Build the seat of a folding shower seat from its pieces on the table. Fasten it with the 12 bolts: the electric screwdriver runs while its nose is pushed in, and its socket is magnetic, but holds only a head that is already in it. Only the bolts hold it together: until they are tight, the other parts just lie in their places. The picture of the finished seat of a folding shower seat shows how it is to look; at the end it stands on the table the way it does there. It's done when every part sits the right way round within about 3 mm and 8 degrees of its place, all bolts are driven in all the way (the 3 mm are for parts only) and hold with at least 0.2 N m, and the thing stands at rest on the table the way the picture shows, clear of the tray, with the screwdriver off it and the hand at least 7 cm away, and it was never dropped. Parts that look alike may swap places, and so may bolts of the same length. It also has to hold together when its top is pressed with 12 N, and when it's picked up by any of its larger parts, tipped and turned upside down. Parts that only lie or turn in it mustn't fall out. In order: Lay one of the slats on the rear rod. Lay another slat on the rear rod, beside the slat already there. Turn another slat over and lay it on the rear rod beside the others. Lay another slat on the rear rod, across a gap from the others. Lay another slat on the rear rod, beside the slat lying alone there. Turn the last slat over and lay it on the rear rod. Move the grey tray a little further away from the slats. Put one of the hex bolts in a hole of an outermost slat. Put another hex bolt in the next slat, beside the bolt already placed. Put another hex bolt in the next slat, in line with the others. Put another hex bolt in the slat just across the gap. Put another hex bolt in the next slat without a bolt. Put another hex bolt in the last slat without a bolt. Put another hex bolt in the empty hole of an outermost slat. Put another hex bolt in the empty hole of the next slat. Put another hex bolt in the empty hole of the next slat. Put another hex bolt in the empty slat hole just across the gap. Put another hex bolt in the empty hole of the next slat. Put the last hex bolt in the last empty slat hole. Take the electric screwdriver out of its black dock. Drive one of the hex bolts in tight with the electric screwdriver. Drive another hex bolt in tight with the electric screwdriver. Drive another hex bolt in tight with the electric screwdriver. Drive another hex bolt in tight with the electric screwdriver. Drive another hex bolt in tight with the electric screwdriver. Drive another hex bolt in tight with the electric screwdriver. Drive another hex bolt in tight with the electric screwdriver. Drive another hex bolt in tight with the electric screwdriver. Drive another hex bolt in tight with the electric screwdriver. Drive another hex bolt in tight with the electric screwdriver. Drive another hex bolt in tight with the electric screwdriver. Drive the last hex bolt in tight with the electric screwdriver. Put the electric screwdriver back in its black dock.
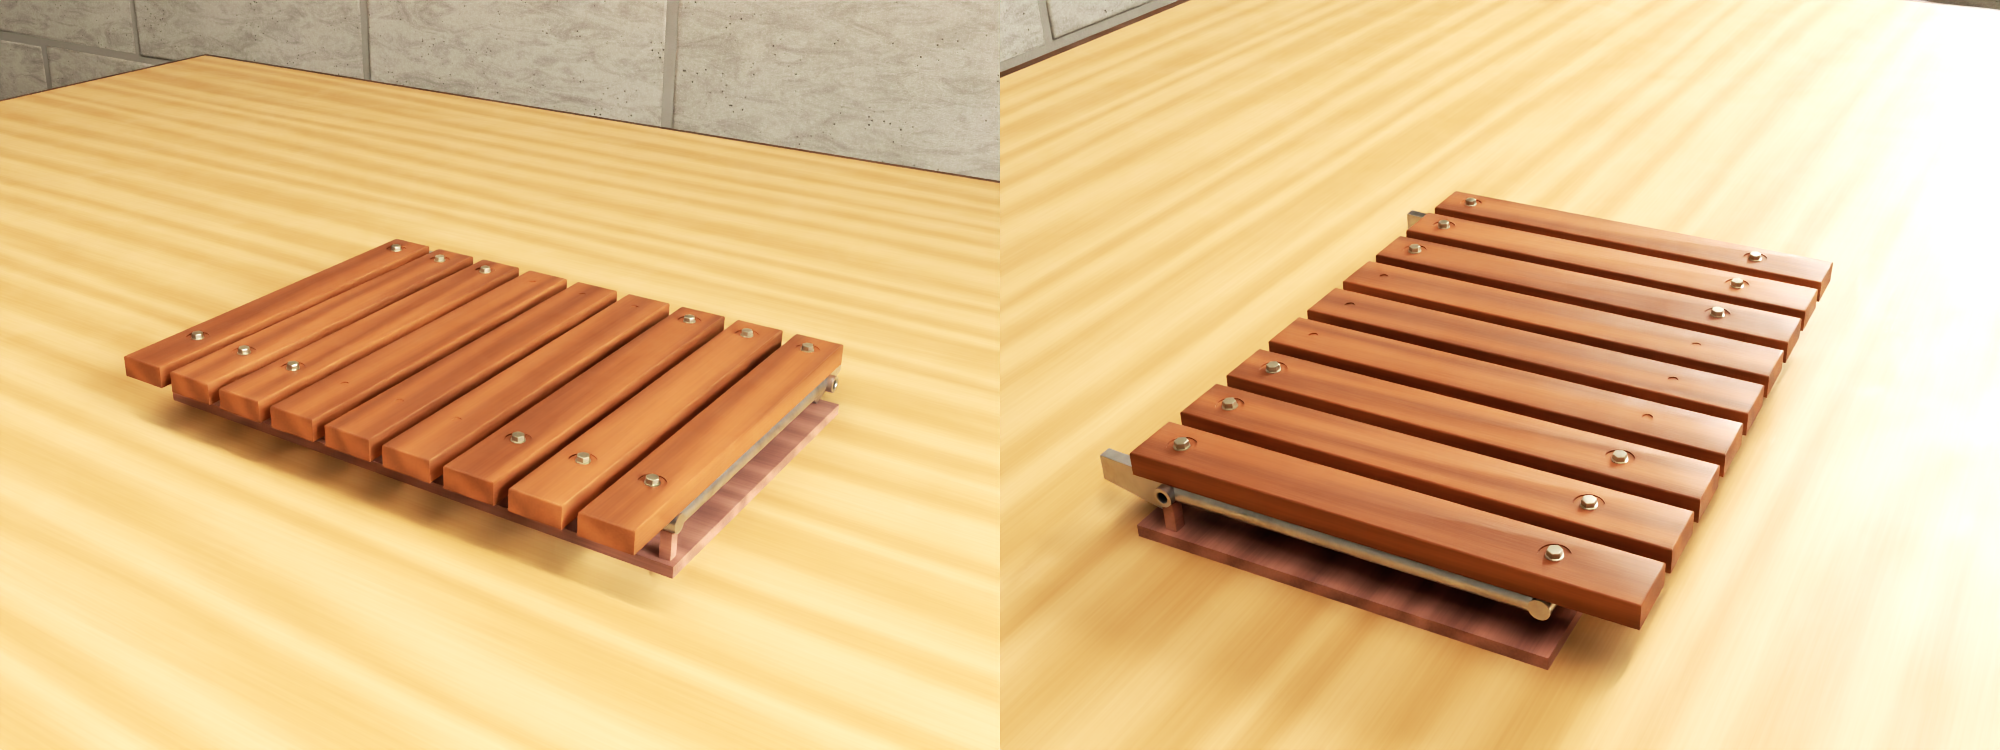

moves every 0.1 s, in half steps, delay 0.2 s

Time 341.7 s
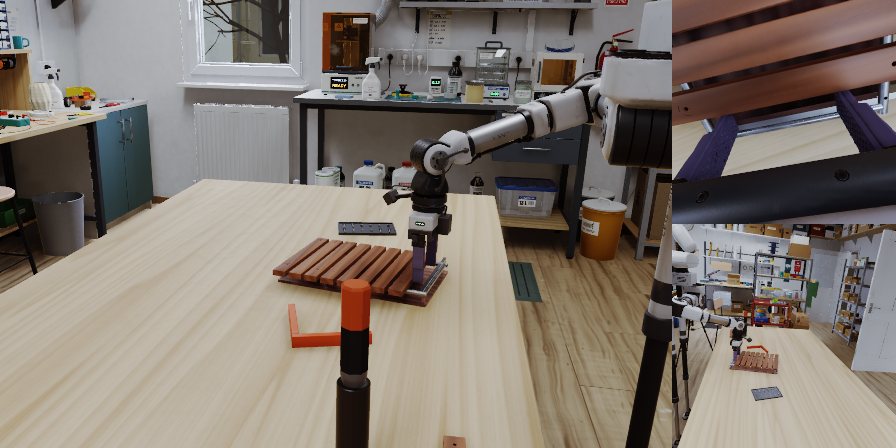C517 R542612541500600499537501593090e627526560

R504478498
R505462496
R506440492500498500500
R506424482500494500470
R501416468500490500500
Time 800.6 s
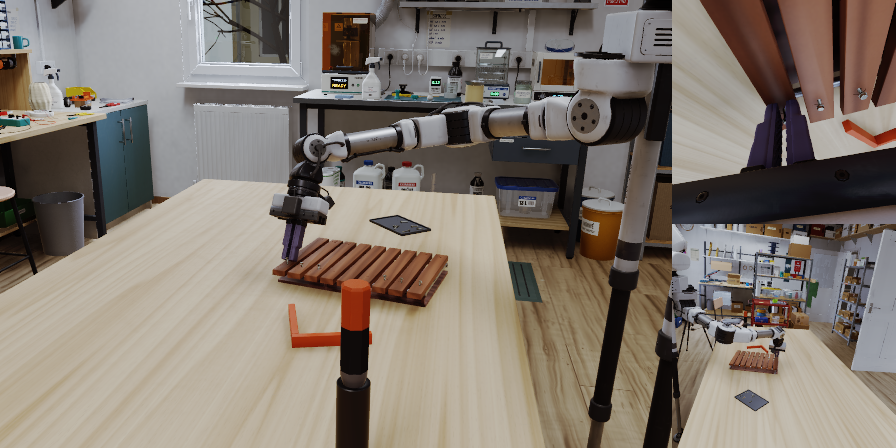C517 R474609549482589457590497457006e568547606

hold
hold
R500498500
R500492500
R500486500
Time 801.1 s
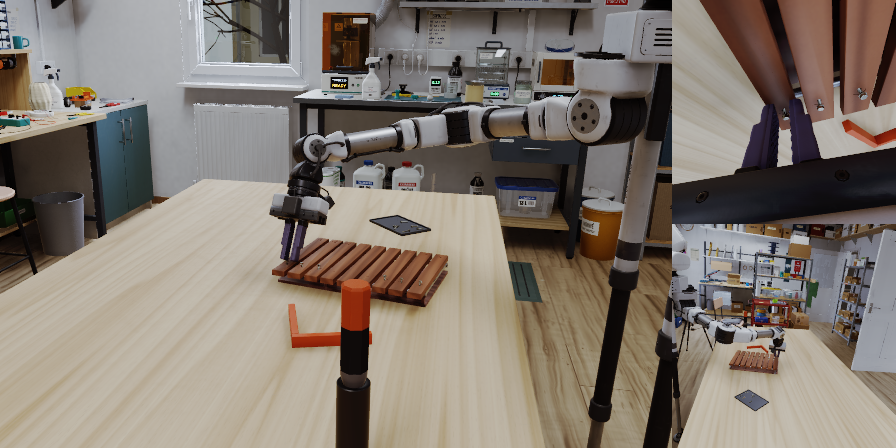C517 R474609549482589457590497457012e568547606

R505476504504500498500
R510470510509502494500
R516466522518504493500
R522466531525504489500
R529466538531504485500
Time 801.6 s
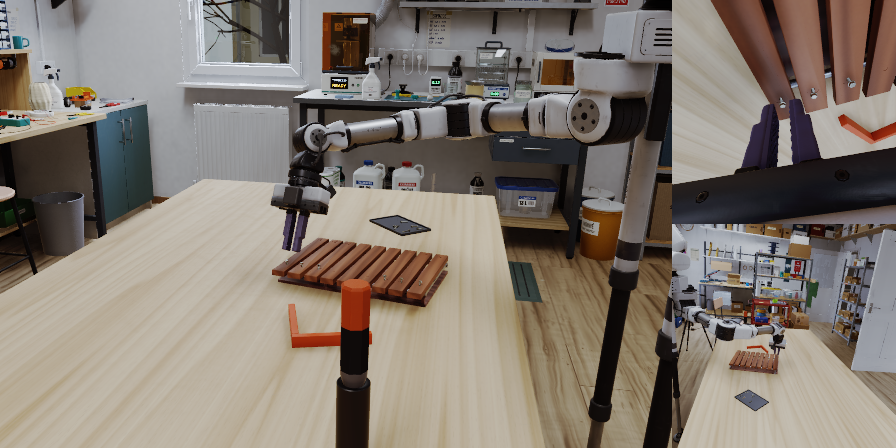C517 R476602551485592464590498456012e568541607

R535470540532506484500
R541478550533508482500
R545486557531508481500
R555500567528508478500
R563514576527510477500
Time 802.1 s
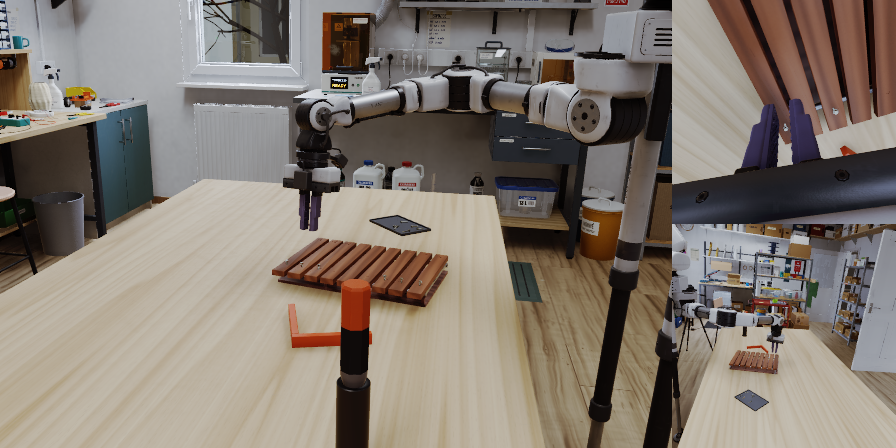C517 R486595564498600493586498450012e567524607

R567520578527512477500
R567522578525512476500
R570522581525512476500
R573524583525512476500e517496510
R571522582523512475500
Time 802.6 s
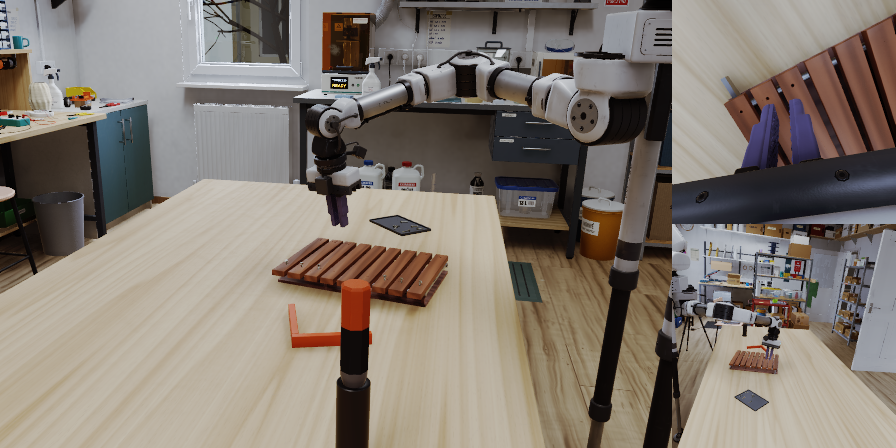C517 R506601587522596517579493439012e572518610

R567520578523514475500
R562516578523514475500
R560516574522514474500
R562520578522514474500
R567522581522514474500
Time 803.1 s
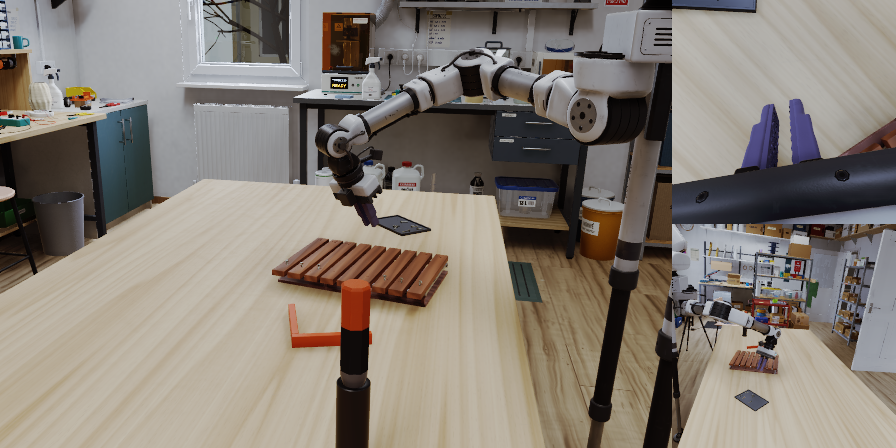C517 R522606606544584530569489429012e575518611

R570520584522514474500
R569518582522514474500
R563520576518514476500
R555520567515512479500
R540514547512508484500
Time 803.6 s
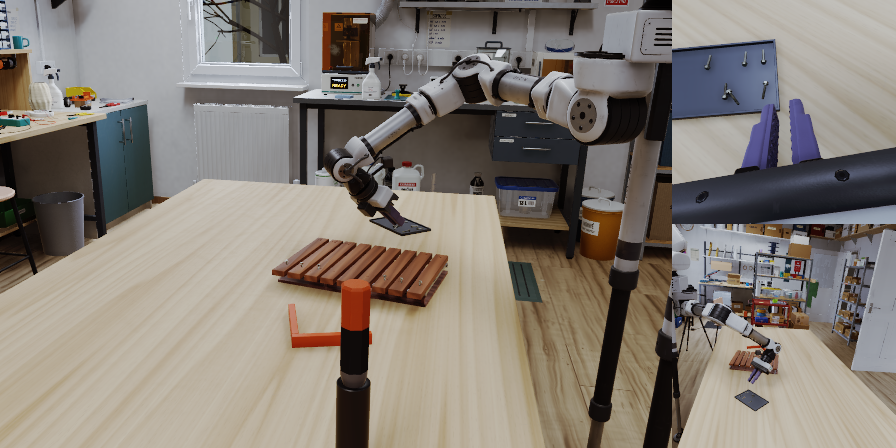C517 R540611628567564537556489418012e576523612

R524506528508506489500
R511502513
hold
hold
hold
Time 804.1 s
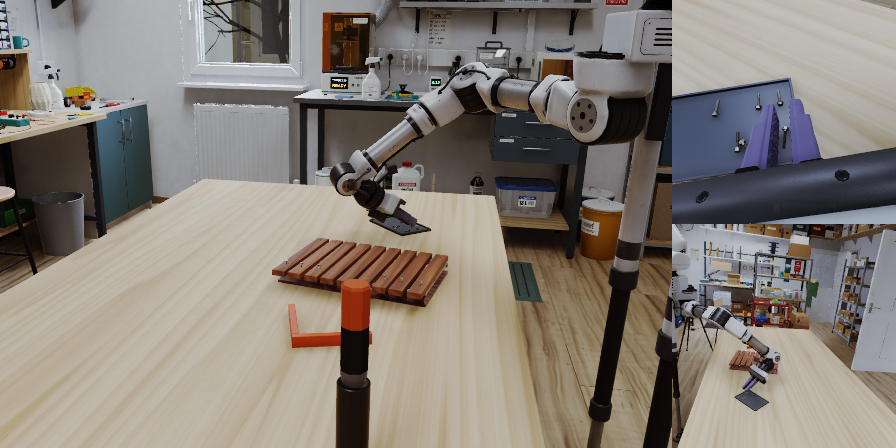C517 R547613635574556537551489415012e575526612

hold
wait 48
R505502504
R511504508
R517506515
R520508517500502500500
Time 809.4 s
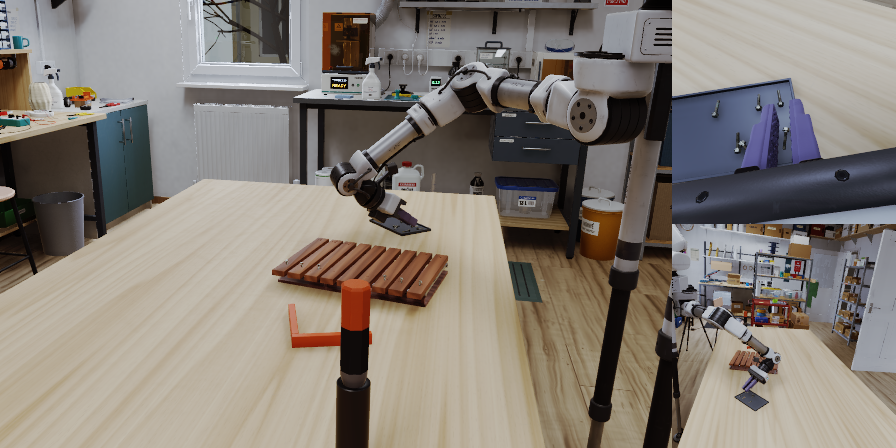C517 R548614636574556537551489415012e576526613

R521508515
R516506512
R509504509
hold
hold
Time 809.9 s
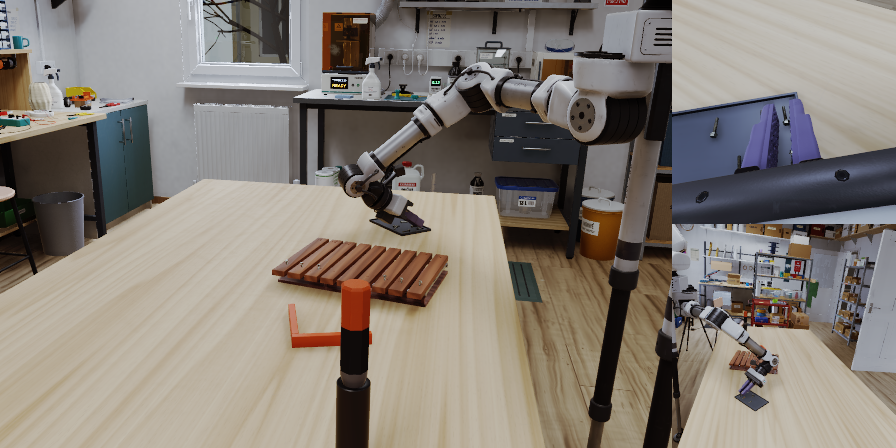C517 R552616640575556536550489414012e579526614

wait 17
R500502500
R500506500
R500506500
R500504500
R500504500
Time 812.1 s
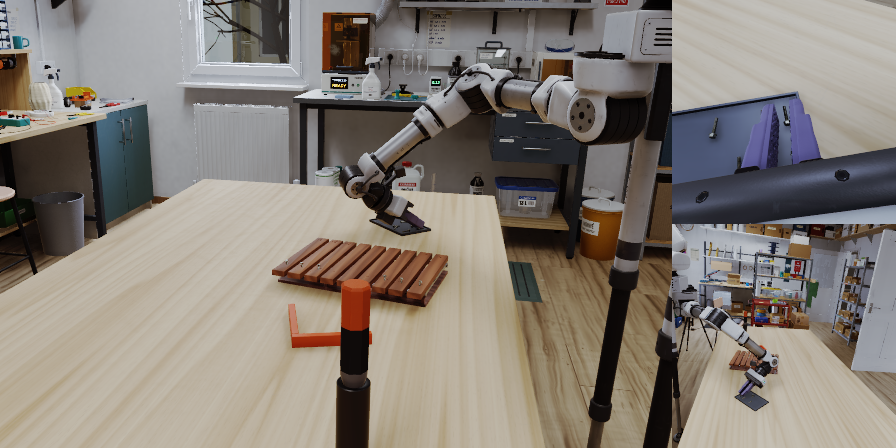C517 R552617639575556536550489414012e579527614

hold
R502500501
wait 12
R500502497
hold
hold
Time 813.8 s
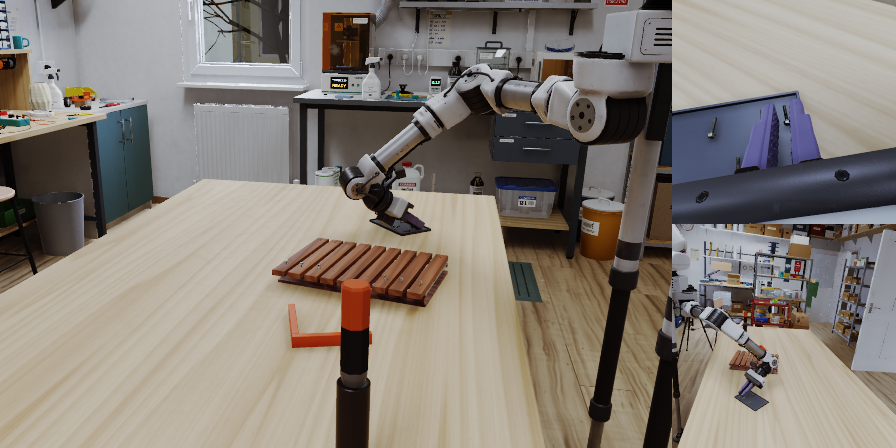C517 R552617639575556537550489414012e579527614

R500502500
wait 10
R500502500500502500488
hold
hold
hold
hold
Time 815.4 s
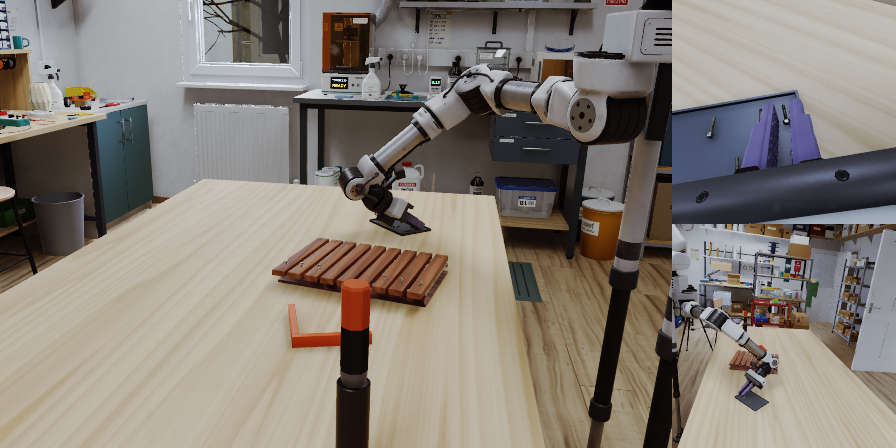C517 R552617639575555536549489414012e578528614

hold
hold
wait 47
R500500500
R501492498
R501482496499498502500e514488505
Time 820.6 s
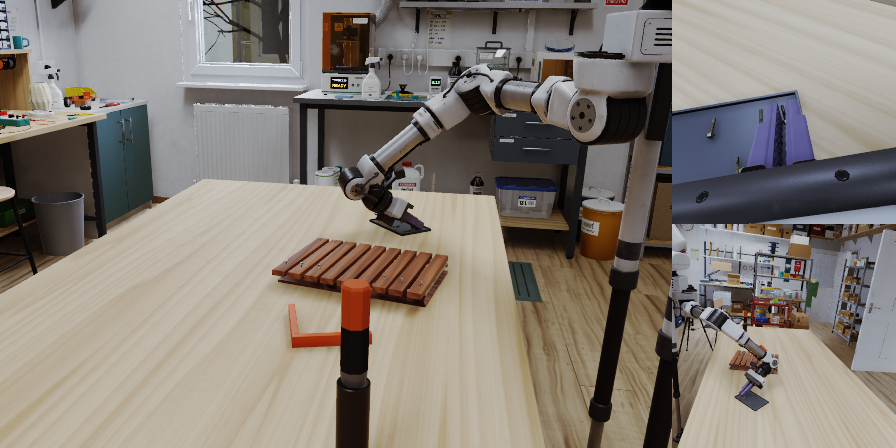C517 R552617639575556536550489414005e578528614

R500472490496496505500
R499468482493492510500
R499472467489488515500
R501482454483484520500
R503488445479480522500
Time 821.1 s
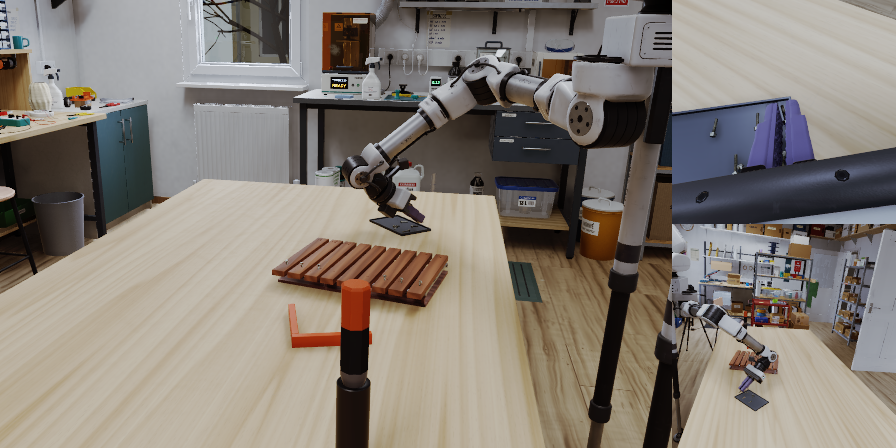C517 R552610635568562538556489418005e584520616

R504490444476480522500
R503492442475480521500
R500492443475480521500
R501492441475478521500
R501492441473478520500
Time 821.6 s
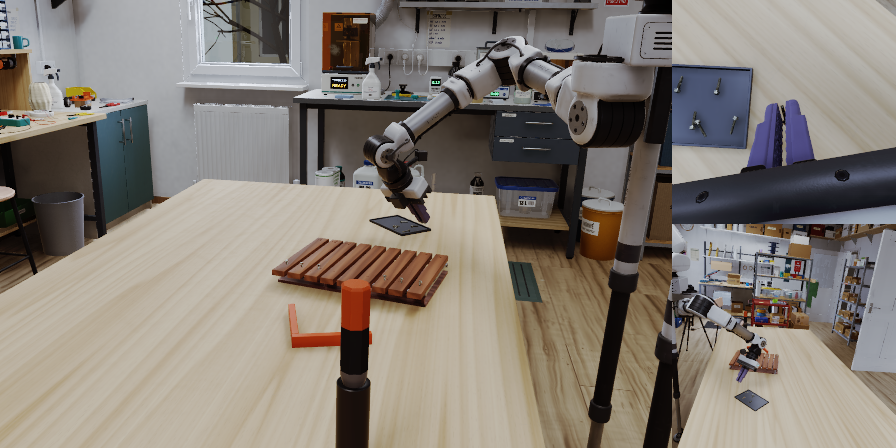C517 R552608620546582533573486433005e599510618

R503492442473480517500e556498511
R503494442473480517500
R503496442471480516500
R504496441469480515500
R500494438469480515500
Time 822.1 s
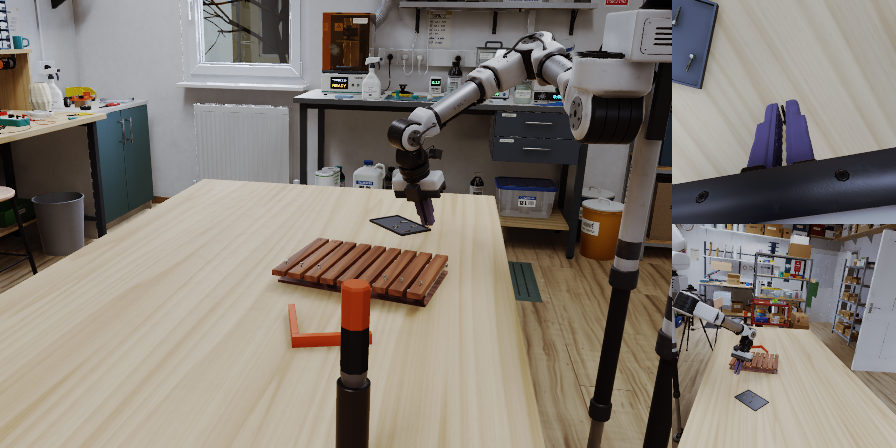C517 R553605604526595518587485453005e614509621

R499496437469478515500
R499496437469478512500
R498496439467480511500
R499496440469480509500
R499496440469480509500
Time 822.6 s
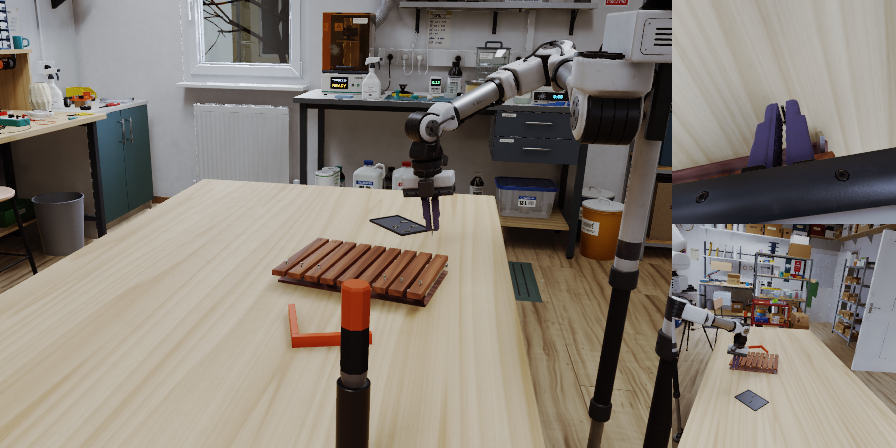C517 R553604585512599491596487477005e624514622

R500494438467480508500
R500494438466480505500
R500494438468480504500e508552503
R501496444470482503500
R504500454474486501500
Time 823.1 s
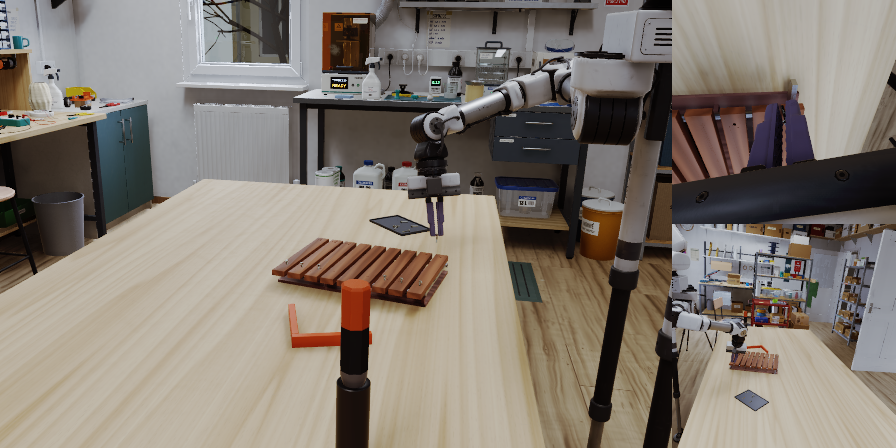C517 R553603569510593464599489499005e628525622

R504504468482490501500
R501514481490494500500
R500516493496498499500
R500514497
R500508500
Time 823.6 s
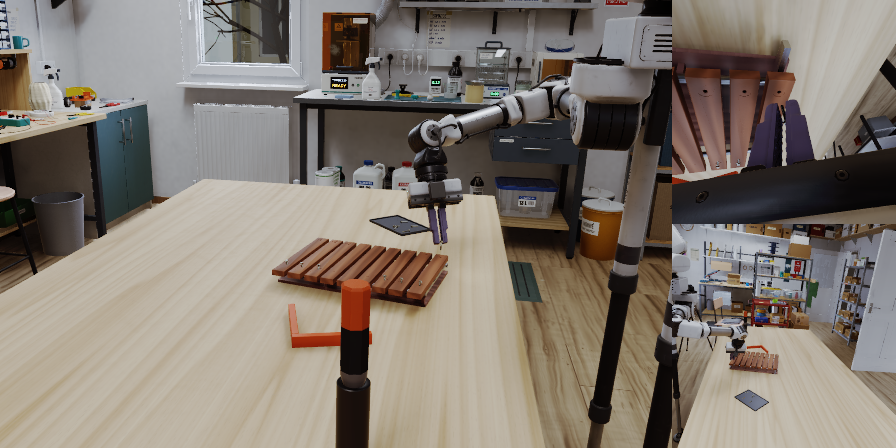C517 R553604563512588454599490507005e628533623

hold
hold
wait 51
R499502502
hold
R499504502
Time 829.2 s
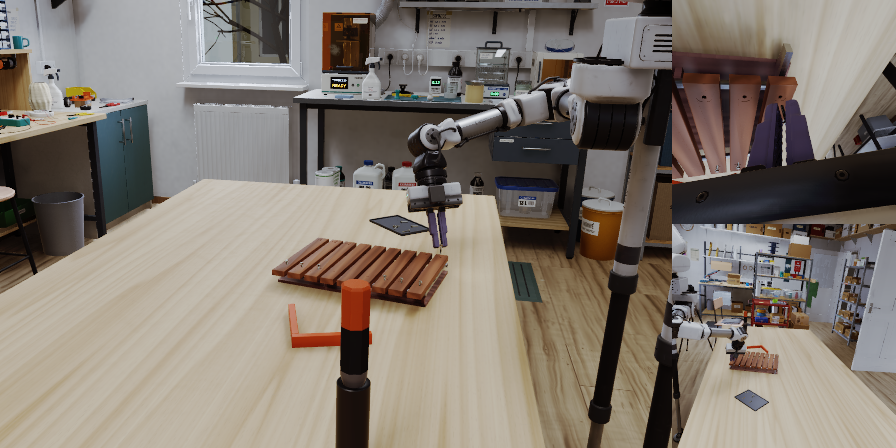C517 R553606563512588454599490507005e628534623

R502506501
R502506501
R499506502
R499506502
hold
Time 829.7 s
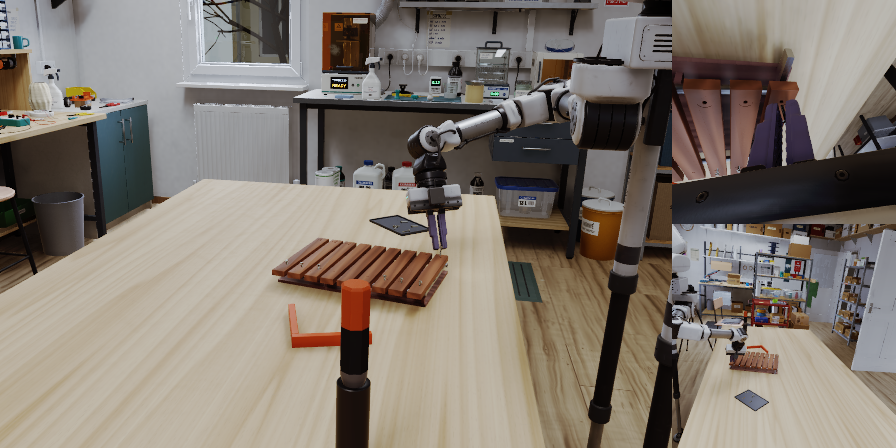C517 R553607563512588454599490507005e628534623

hold
R502500501
hold
hold
R497500500
hold
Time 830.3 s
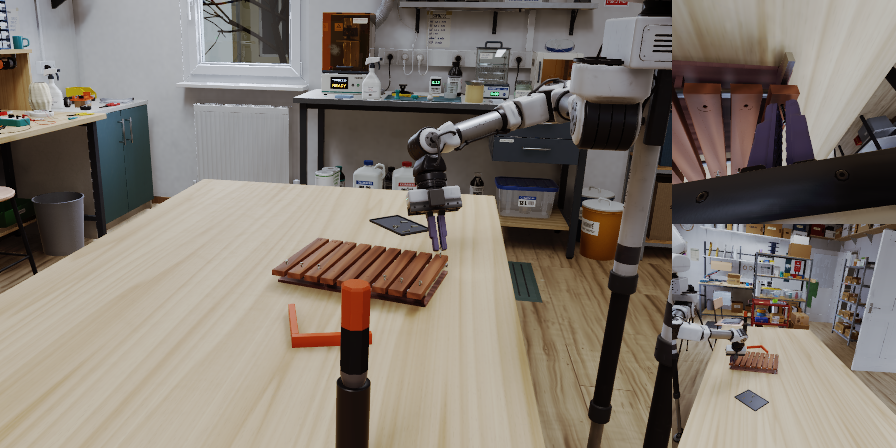C517 R553607564512588454599490507005e628535623

hold
R500500497
hold
R503500500
hold
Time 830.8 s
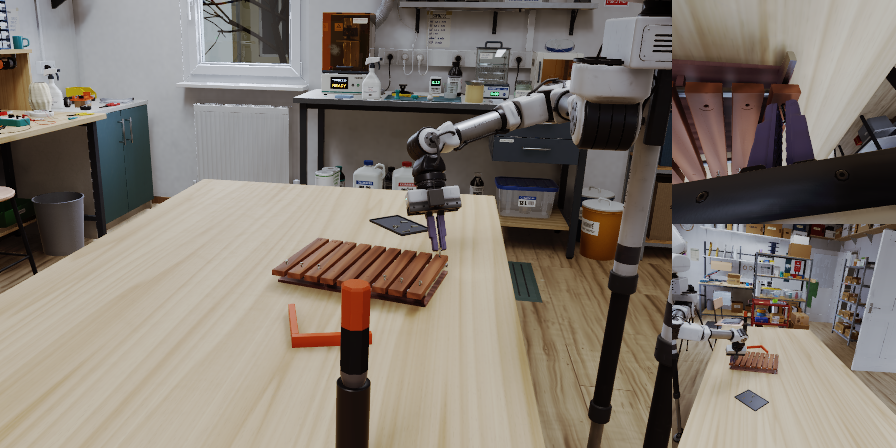C517 R553607563512588454599490507005e627535623

R500500500
R498502499
R498504499
hold
R498504499
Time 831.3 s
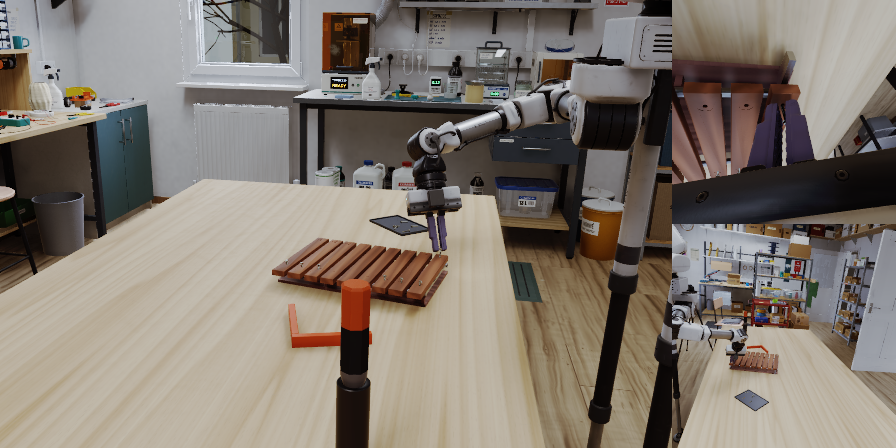C517 R553608563512588454599490507005e628535623

R498506499
hold
R500500500
hold
hold
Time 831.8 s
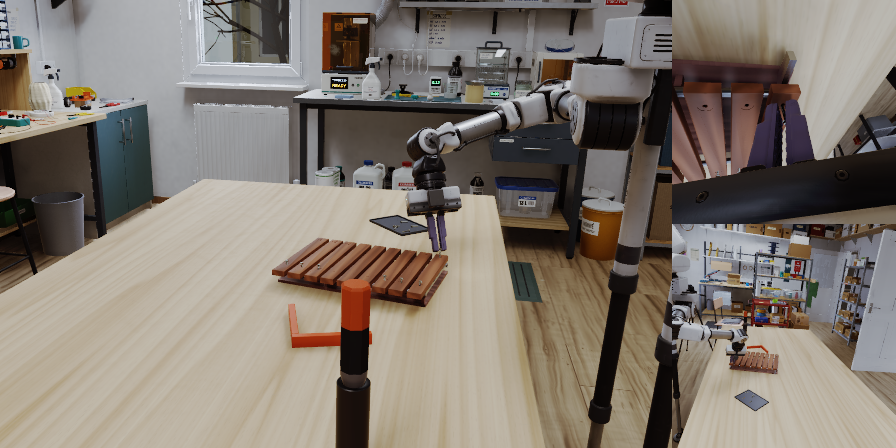C517 R553608563512588454599490507005e627535623

hold
hold
hold
hold
hold
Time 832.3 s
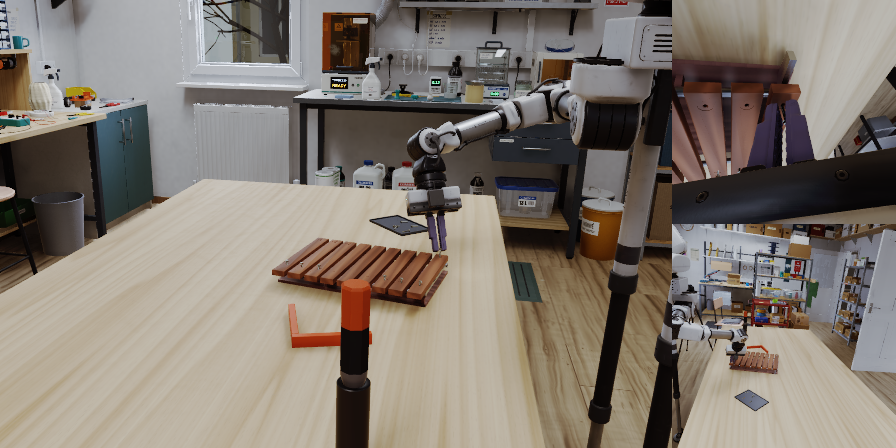C517 R553608563512588454599490507005e627535623

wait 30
R502500501
hold
hold
hold
R500502497
R501502498
hold
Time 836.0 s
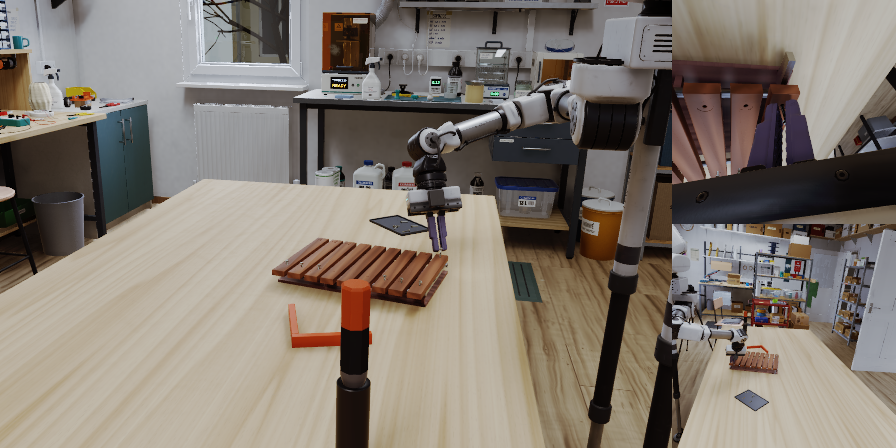C517 R553608563512588454599490507005e628534623

R502502501
R500502503
R499502502
R497502500
R498502499
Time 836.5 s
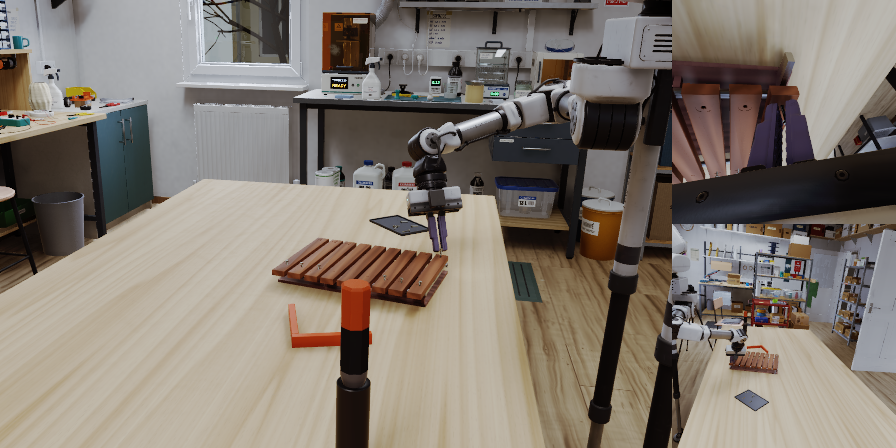C517 R553608563512588454599490507005e628535623

hold
R502500497
hold
R502500501
hold
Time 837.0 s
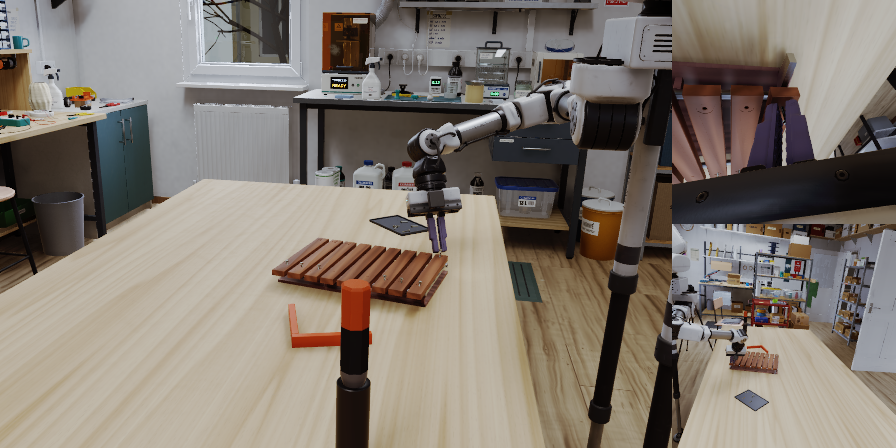C517 R553608563512588454599490507005e628535623

R499502502
R500504500
R500504500
R498504499
hold
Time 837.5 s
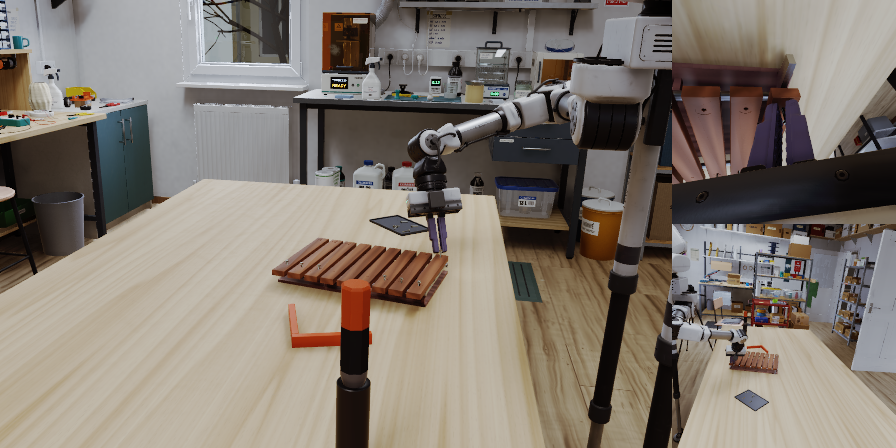C517 R553609563512588454599490507005e628535623

R500502500
hold
hold
hold
hold
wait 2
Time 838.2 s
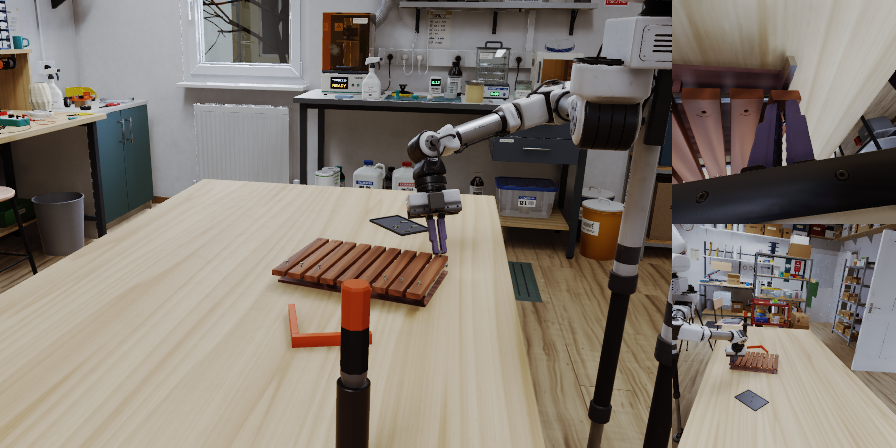C517 R553609563512588454599490507005e628535623

hold
hold
hold
hold
hold
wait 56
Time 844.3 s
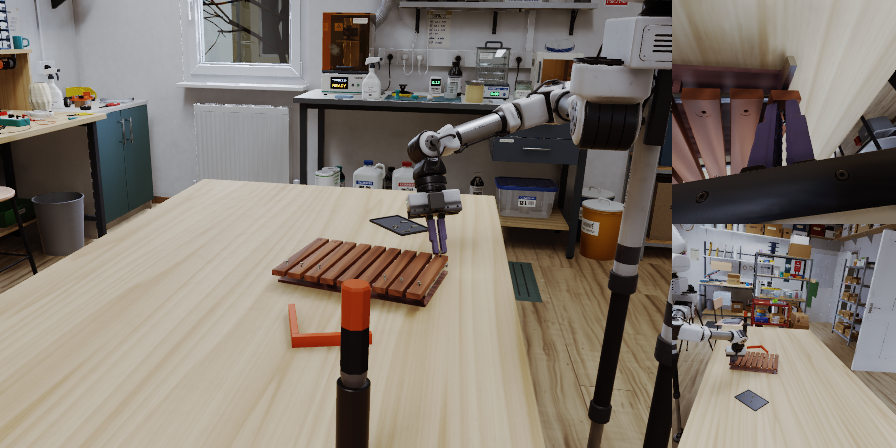C517 R553609563512588454599490507005e628535623

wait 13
R500500500500500500514
R500500500500500500503
R500500500500500500506
hold
hold
hold
hold
R500498500
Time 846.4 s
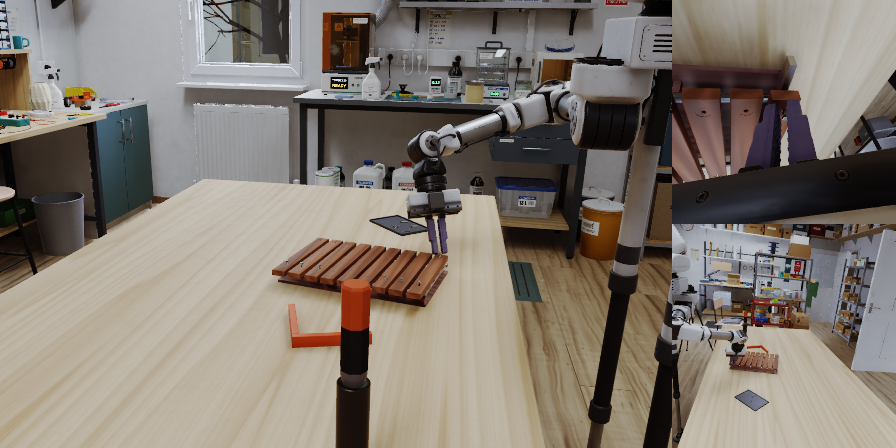C517 R553609563512588454599490507011e628535623

R500490500
R499482504502502501500
R496476509504504501500
R490474517510508500500
R486476527517514500500
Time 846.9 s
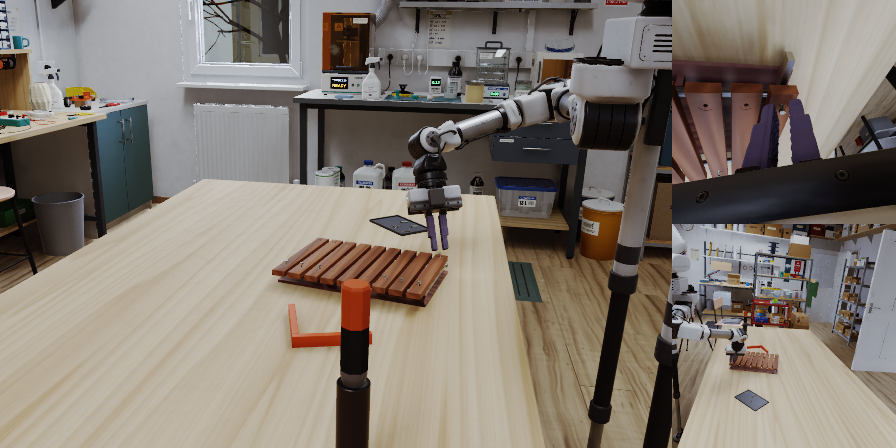C517 R553606564511589456599491505011e628532623

R482484539524518501500
R477492548527522500500
R475496551528524498500
R474496553528524498500e477464498
R474496553530522497500
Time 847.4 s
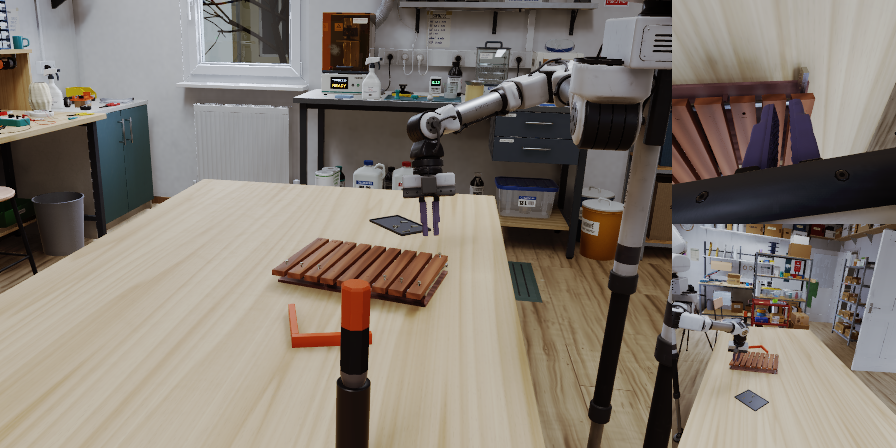C517 R547602576505597477598491484011e626521622

R474498553529522494500
R475500551529524494500
R475498551529524494500
R478498553529522491500
R479496552527522490500
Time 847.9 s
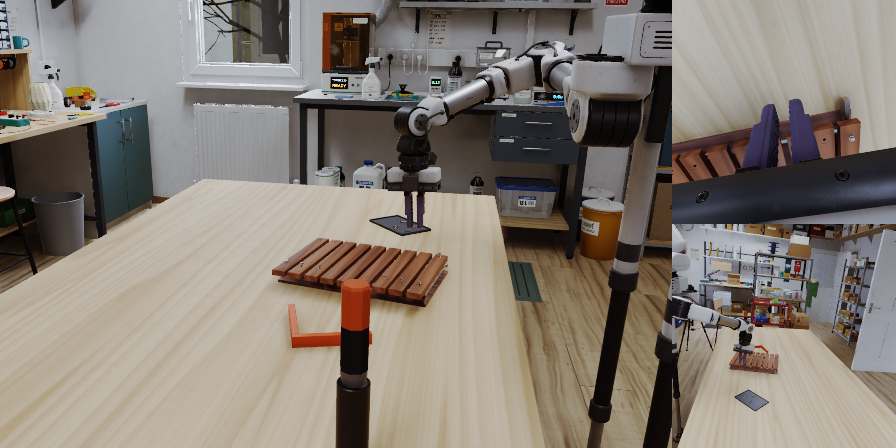C517 R541601589508600499592493463011e615511621

R479496552527524487500
R478496553527522487500
R477496552527522487500
R476496549526522484500
R476498549525522483500
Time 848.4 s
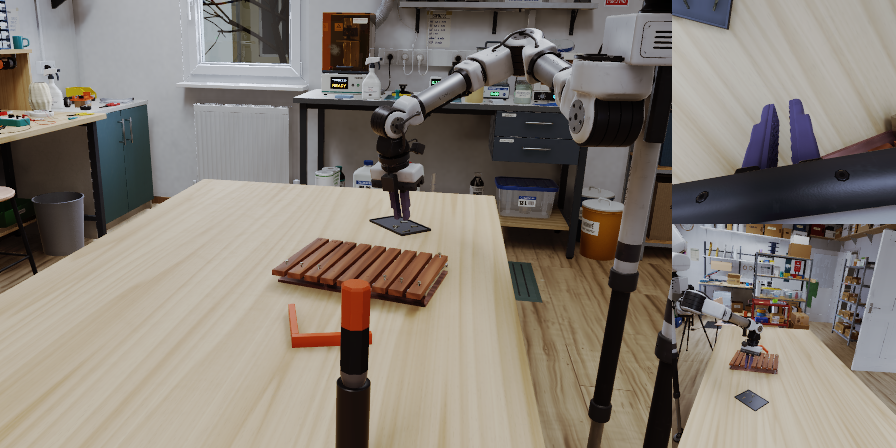C517 R535600605523595523580495440011e600506618

R478500551525522483500
R488506553525522483500
R501512556524522481500
R516520556523522479500
R523528557521522478500
